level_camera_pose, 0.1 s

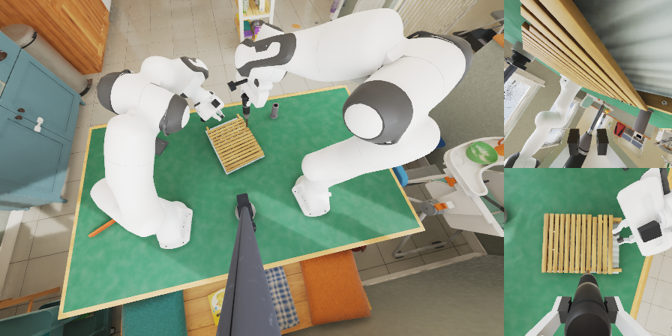R -29 602 572, -36 91 -20, -48 0 88, 36. L -174 766 600, 70 48 -53, 30 48 83, 19. Camera 887, 0 93 36, 100 0 0
R493650393464591480452500588036 L457692400570548447530548583019

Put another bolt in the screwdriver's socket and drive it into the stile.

R493650393464591480452500588000 L447693397565557450517554583019
